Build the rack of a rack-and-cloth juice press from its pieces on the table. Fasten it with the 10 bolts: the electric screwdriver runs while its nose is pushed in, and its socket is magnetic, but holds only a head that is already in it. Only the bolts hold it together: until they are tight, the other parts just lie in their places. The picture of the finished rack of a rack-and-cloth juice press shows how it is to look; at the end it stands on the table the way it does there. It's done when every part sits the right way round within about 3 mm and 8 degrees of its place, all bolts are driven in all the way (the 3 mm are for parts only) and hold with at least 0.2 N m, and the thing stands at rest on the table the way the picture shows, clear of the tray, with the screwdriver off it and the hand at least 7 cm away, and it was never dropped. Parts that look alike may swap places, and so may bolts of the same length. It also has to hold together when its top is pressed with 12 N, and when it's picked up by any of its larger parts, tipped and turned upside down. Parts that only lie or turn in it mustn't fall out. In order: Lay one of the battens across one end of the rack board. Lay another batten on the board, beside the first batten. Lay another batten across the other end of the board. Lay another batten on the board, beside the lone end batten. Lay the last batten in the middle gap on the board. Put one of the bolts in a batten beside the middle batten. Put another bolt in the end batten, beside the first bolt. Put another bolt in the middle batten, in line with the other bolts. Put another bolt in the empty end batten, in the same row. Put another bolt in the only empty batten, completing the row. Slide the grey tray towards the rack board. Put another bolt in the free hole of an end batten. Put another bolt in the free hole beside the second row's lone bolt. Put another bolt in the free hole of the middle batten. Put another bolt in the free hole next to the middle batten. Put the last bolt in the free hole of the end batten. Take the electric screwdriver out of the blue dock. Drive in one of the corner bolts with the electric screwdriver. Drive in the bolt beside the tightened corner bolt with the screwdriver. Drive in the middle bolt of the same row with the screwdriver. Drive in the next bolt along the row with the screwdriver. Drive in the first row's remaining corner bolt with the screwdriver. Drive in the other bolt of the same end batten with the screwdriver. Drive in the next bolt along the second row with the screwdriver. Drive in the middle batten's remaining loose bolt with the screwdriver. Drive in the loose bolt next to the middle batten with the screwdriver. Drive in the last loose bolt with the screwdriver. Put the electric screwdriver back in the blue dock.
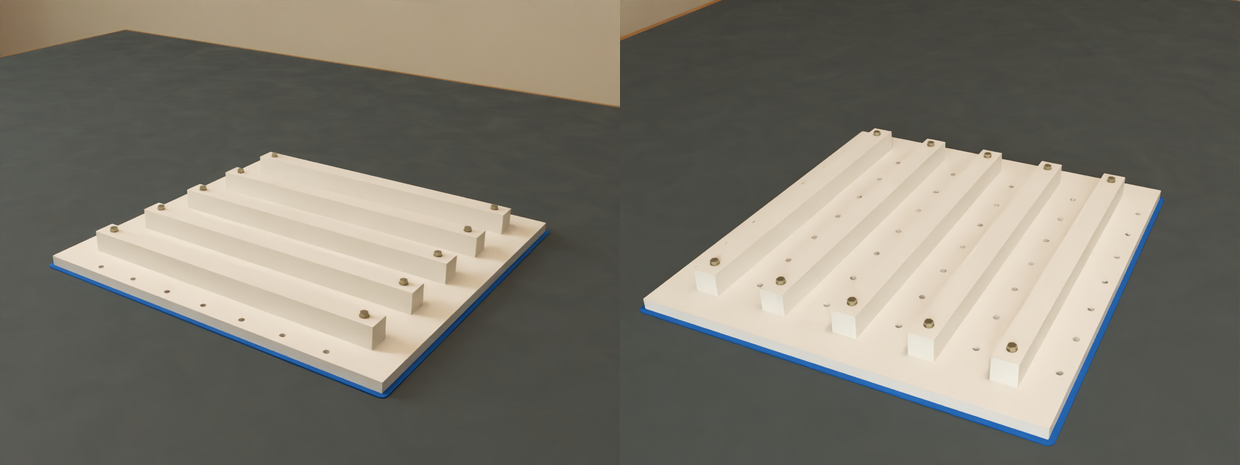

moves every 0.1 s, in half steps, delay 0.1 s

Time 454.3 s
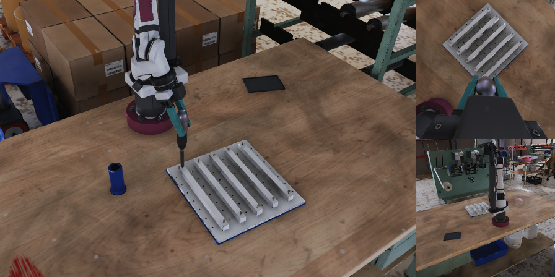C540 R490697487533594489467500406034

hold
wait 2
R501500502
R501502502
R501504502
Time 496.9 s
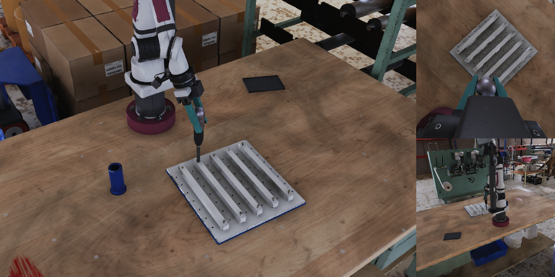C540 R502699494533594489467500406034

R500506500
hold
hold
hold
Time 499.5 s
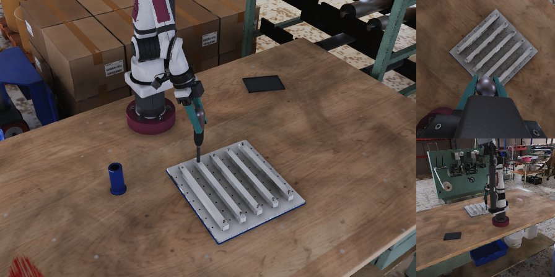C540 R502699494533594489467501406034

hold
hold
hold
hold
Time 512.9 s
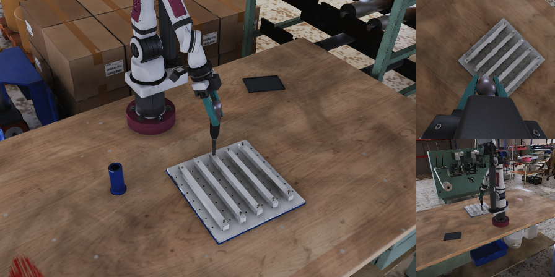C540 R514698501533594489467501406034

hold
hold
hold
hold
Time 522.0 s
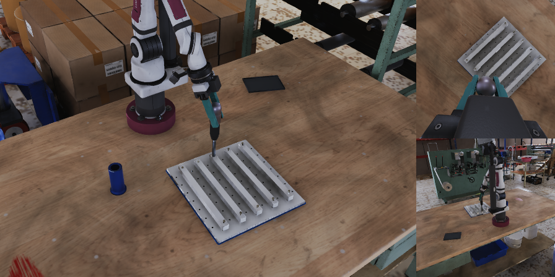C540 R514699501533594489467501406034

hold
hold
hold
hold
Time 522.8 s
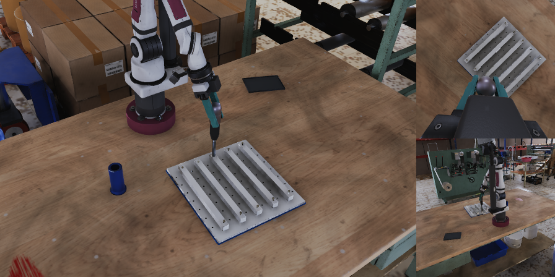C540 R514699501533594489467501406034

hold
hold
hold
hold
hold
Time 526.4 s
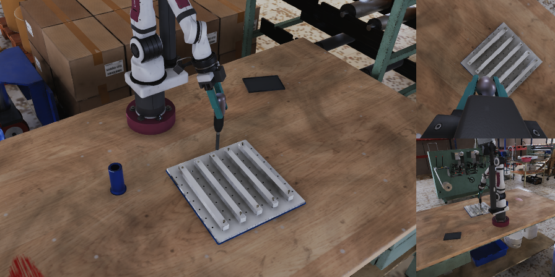C540 R518692503532594488467500406034

R542500525
R527502518
R514500509
R506500503
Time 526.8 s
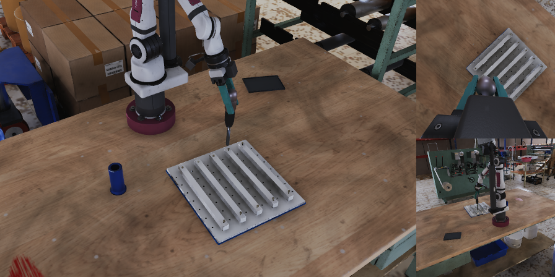C540 R526692508533594488467500406034

R503500501
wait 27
R500500500
R501506502
R501512502
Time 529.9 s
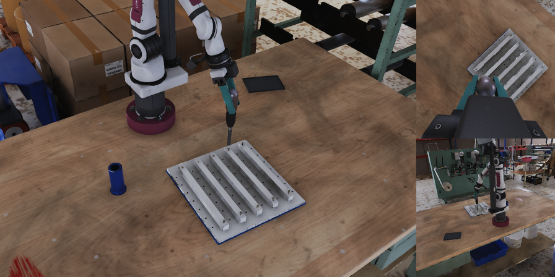C540 R526692508533594489467500406034

R500514500
R500512500
R500510500
R500508500
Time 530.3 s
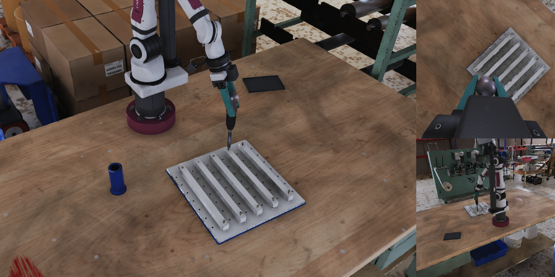C540 R526695508533594489467500406034

R498506501
hold
hold
hold
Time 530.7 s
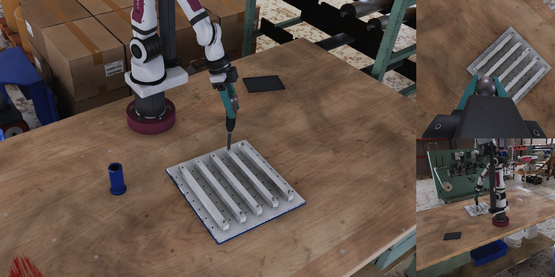C540 R526696508533594489467500406034

hold
hold
hold
hold
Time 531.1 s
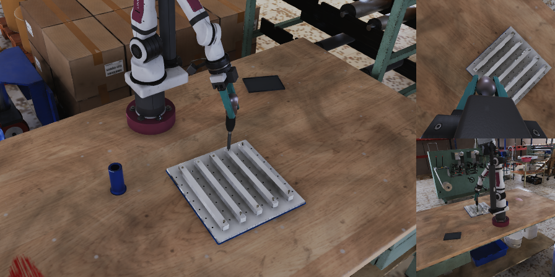C540 R526696508533594489467500406034

hold
hold
R500502500
hold
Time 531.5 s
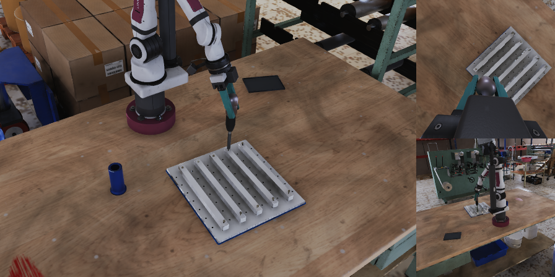C540 R526696508533594489467500406034

R499504498
R499506498
R500506500
R500506500
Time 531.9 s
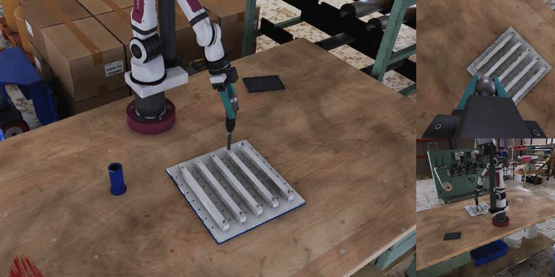C540 R526697508533594489467500406034

R500508500
R500508500
R500508500
R500508500
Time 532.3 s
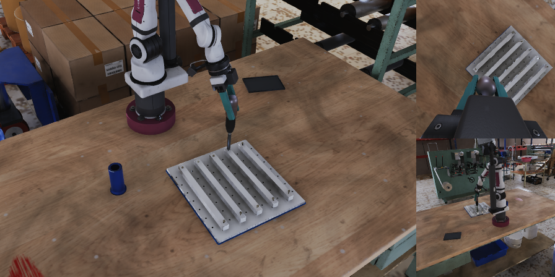C540 R526698508533594489467500406034

R500508500
hold
hold
hold
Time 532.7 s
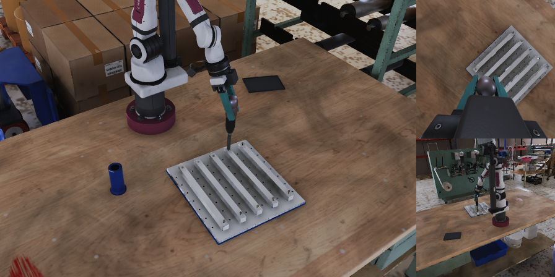C540 R526698508533594489467500406034

hold
hold
hold
hold
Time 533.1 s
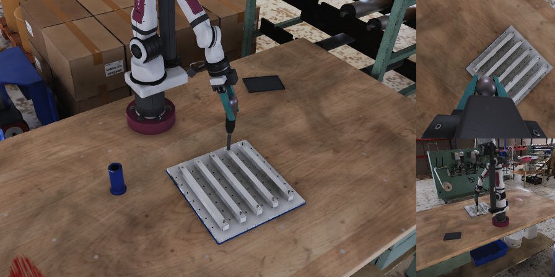C540 R526698508533594489467500406034

hold
hold
hold
hold
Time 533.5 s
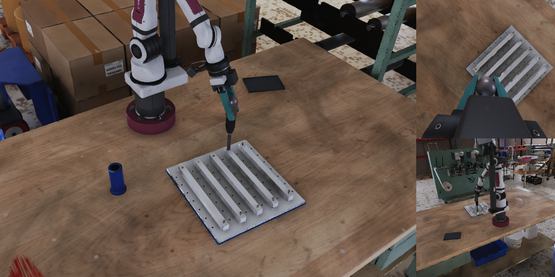C540 R526698508533594489467500406034

hold
hold
hold
hold
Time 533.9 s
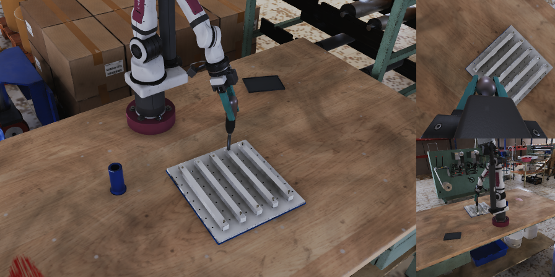C540 R526698508533594489467500406034

hold
hold
hold
hold
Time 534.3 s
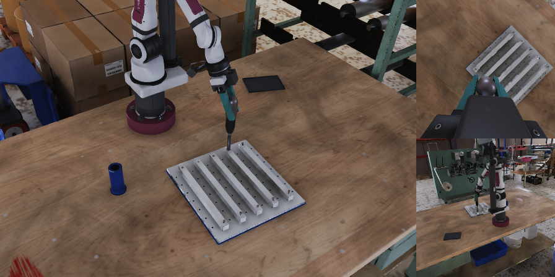C540 R526698508533594489467500406034

R500506500
hold
R500506500
hold
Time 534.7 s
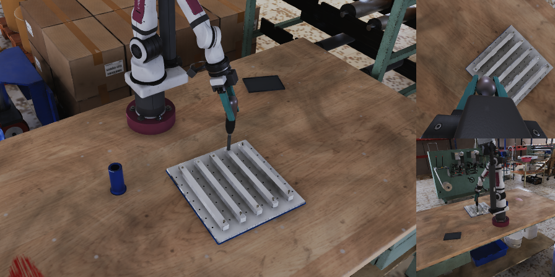C540 R526699508533594489467500406034

hold
R500506500
hold
hold
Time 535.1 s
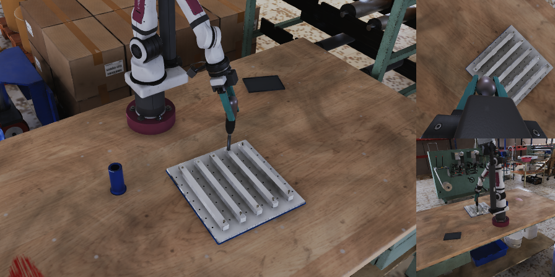C540 R526699508533594489467500406034

hold
hold
R500506500
hold
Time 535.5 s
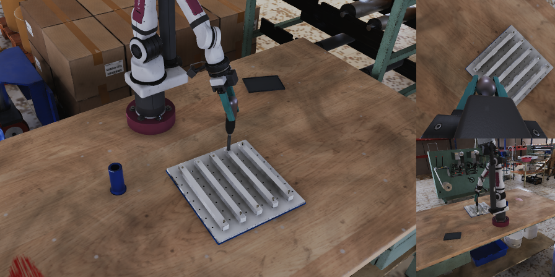C540 R526699508533594489467500406034

hold
hold
hold
R500506500
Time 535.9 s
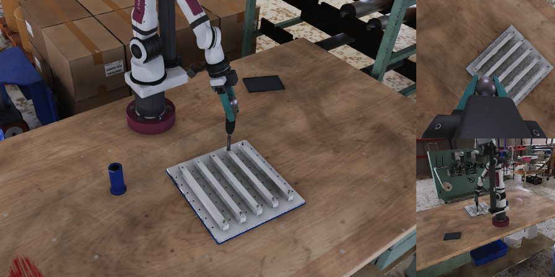C540 R526699508533594489467500406034

hold
hold
hold
hold
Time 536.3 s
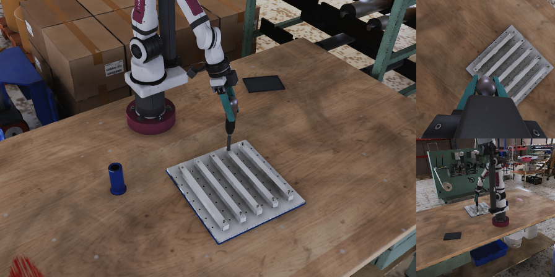C540 R526699508533594489467500406034

R500506500
hold
hold
hold
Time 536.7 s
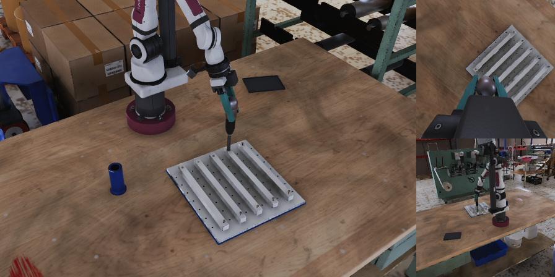C540 R526699508533594489467500406034

R500506500
hold
hold
hold
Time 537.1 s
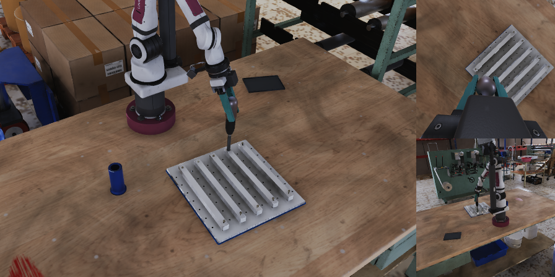C540 R526699508533594489467500406034

hold
R500506500
hold
hold
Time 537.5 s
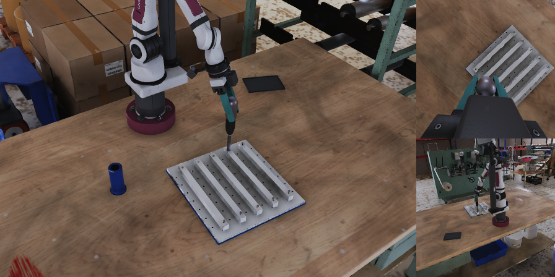C540 R526699508533594489467500406034

R498506501
hold
hold
R500506500
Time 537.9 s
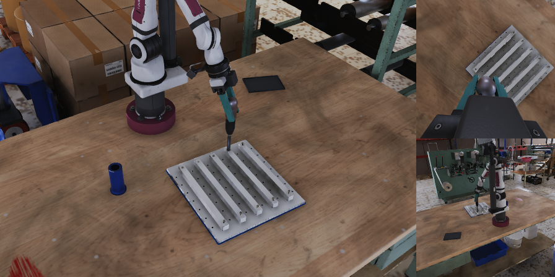C540 R526699508533594489467500406034

hold
hold
R500508500
hold
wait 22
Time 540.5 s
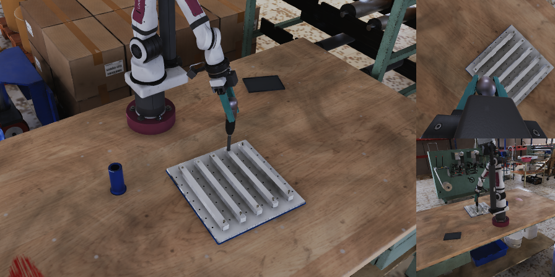C540 R526699508533594489467500406034

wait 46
R500506500
R500504500
R500496500
R500486500
R502474504
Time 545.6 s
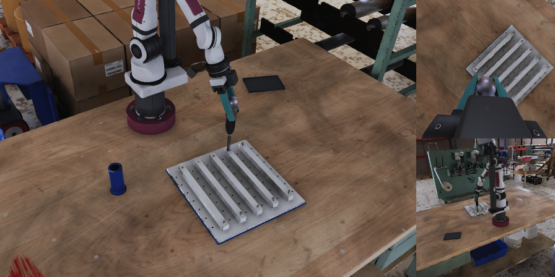C540 R526698508533594489467500406034

R513460507
R526456516
R544472524500498500500
R553490529
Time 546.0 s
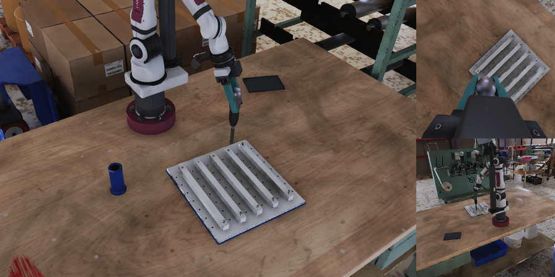C540 R530691510532594488467500406034

R544500524
R527500518
R514500511
R507502505500500500500
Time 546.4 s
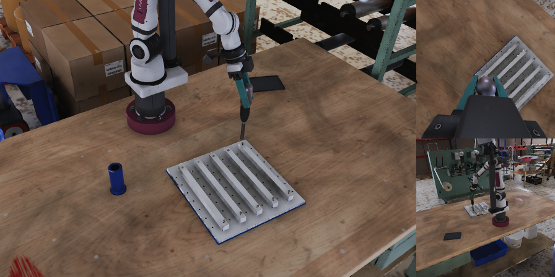C540 R537691515533594489467500405034

hold
hold
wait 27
R500504500
R500510500
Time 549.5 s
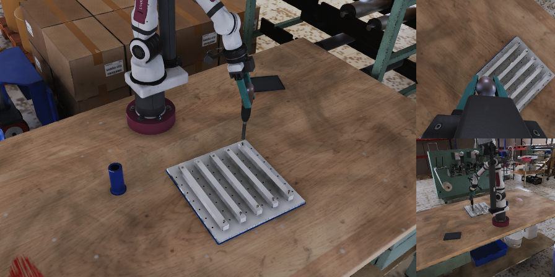C540 R538692515532594489467500405034

R500514500
R500514500
R500510500
R498508501
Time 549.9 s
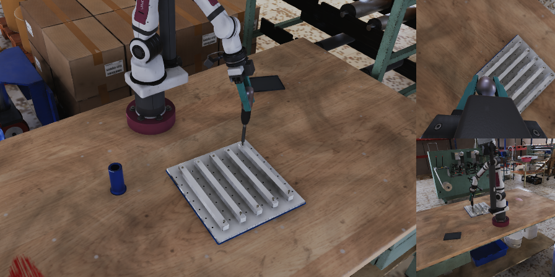C540 R538695515532594489467500405034

R498506501
R500504500
R500502500
hold
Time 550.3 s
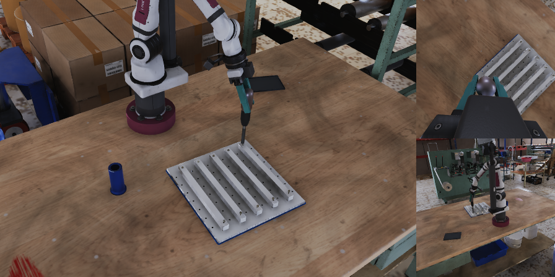C540 R538696515532594489467500405034

hold
hold
hold
hold
hold
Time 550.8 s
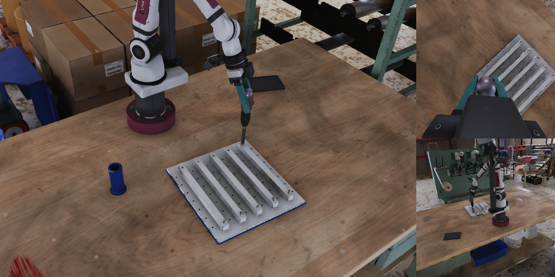C540 R538697515533594489467500405034

hold
hold
R500498500
R502498499
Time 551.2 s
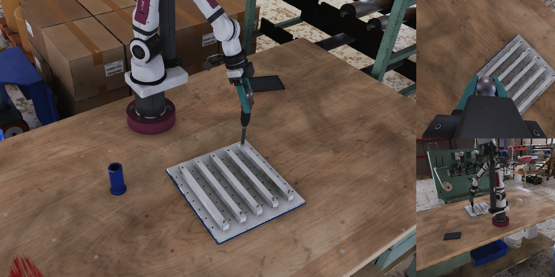C540 R538697515533594489467500405034

R502502499
R500504500
R500506500
R500508500
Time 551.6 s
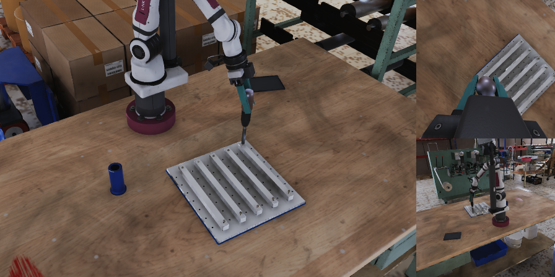C540 R538697515532594489467500405034

R500508500
R500508500
R500508500
R500510500
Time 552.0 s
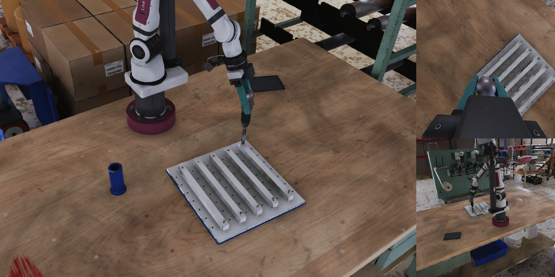C540 R538698515532594489467500405034

hold
hold
hold
hold
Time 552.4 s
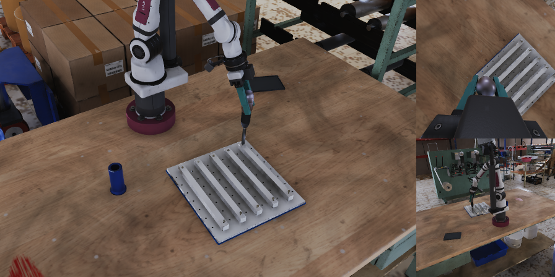C540 R538698515532594489467500405034

R500508500
hold
hold
hold
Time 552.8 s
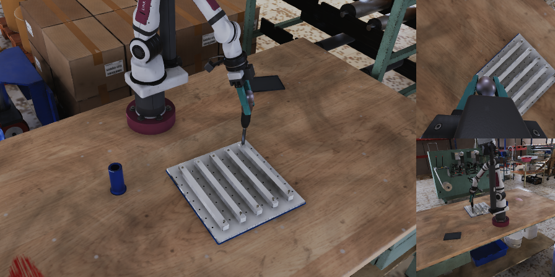C540 R538698515532594489467500405034

hold
hold
hold
hold
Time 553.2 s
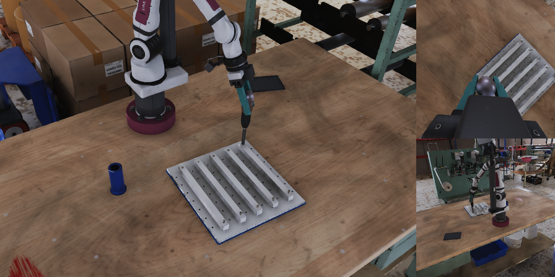C540 R538698515532594489467500405034

hold
hold
hold
hold
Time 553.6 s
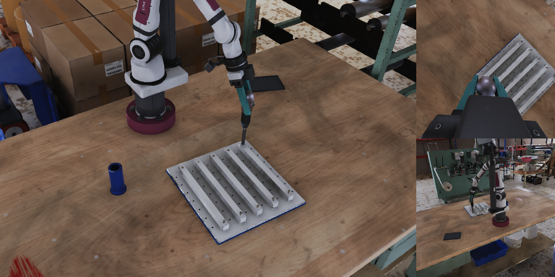C540 R538698515532594489467500405034

hold
hold
hold
hold
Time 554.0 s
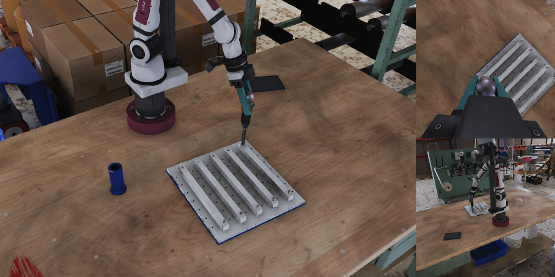C540 R538698515532594489467500405034

hold
hold
hold
hold
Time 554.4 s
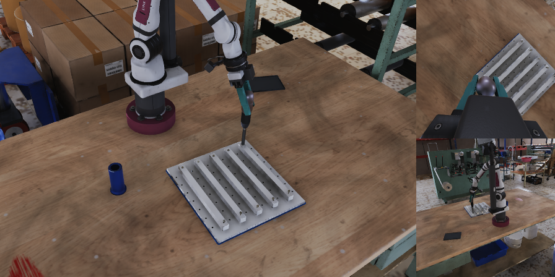C540 R538698515532594489467500405034

hold
hold
R500506500
hold
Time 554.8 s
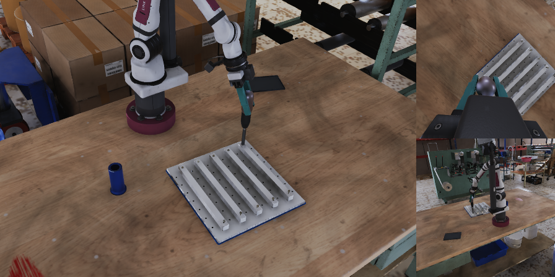C540 R538698515532594489467500405034

hold
R500506500
hold
hold
